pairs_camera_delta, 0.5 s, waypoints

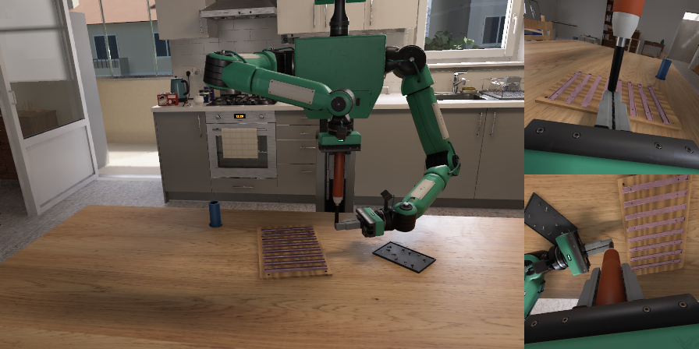R 221 -1 1116, 3 95 32, -100 4 -3, 29. L 234 157 1172, -99 12 -10, -13 -31 94, 1. Base. Camera 606, -4 -95 -32

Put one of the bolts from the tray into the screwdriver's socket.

R: position x=+1 y=-1 z=+1 rotation rx=+0.2 ry=+0.2 rz=-0.3 grip=-29 | L: position x=+1 y=-2 z=-1 rotation rx=+0.3 ry=+1.1 rz=-3.1 grip=-1 | base forward=+0 left=+0 turn_left=+0.0
